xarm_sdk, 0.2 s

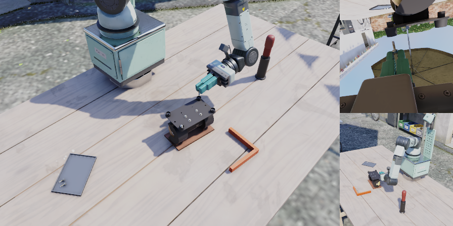R 395 7 152, -10 -98 -19, 99 -10 0, 7. Camera 879 -612 814, -51 49 -71, 70 71 -1
arm.set_servo_cartesian([395.1, 7.2, 152.3, -179.2, 79.3, 84.8])
arm.set_gripper_position(62)

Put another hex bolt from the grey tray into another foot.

arm.set_servo_cartesian([395.5, 5.9, 147.7, -179.2, 79.3, 84.8])
arm.set_gripper_position(0)
